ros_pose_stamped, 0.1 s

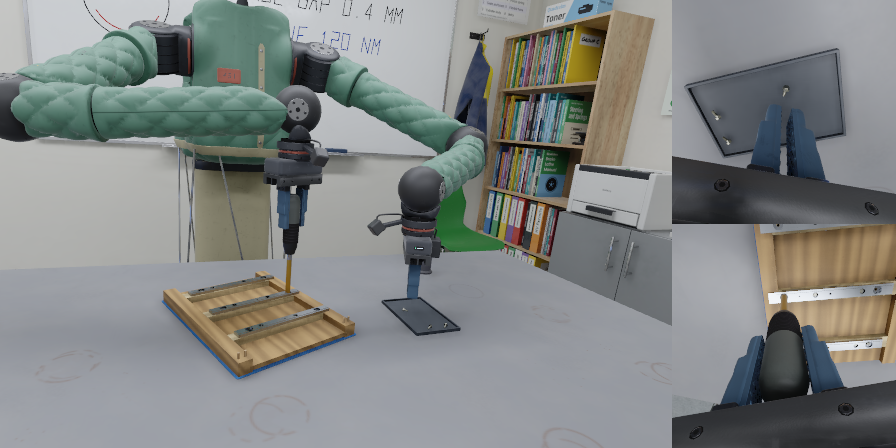R 689 34 177, 0 -1 -100, 50 -87 0, 31. L 770 271 49, 0 3 -100, -90 44 1, 7. Camera 1452 -152 362, -91 33 -23, 33 94 7
right_pose: {position: {x: 0.6887, y: 0.0339, z: 0.1769}, orientation: {x: 0.966, y: 0.260, z: -0.001, w: 0.003}}
right_gripper: {position: 0.0311}
left_pose: {position: {x: 0.7702, y: 0.2713, z: 0.0493}, orientation: {x: -0.531, y: 0.847, z: 0.013, w: 0.011}}
left_gripper: {position: 0.0072}

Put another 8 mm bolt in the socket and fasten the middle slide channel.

right_pose: {position: {x: 0.6884, y: 0.0346, z: 0.1726}, orientation: {x: 0.966, y: 0.260, z: 0.002, w: -0.001}}
right_gripper: {position: 0.0000}
left_pose: {position: {x: 0.7703, y: 0.2714, z: 0.0494}, orientation: {x: -0.531, y: 0.847, z: 0.013, w: 0.011}}
left_gripper: {position: 0.0086}
